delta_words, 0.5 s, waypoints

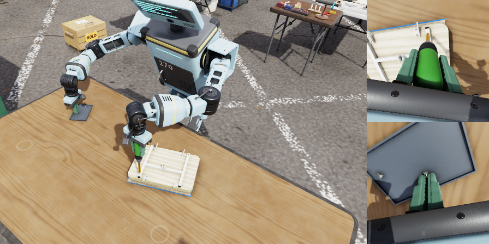R -556 1079 1302, 0 100 1, -26 1 -96, 3. L -128 889 826, 1 100 0, -82 0 57, 33. Base. Camera 1094, 5 65 76, 100 -7 0

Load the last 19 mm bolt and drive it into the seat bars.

R right 21 up 40 near 11 tipnear 2 tipright 5 open 3 L right 1 down 9 away 1 close 10 B500500500
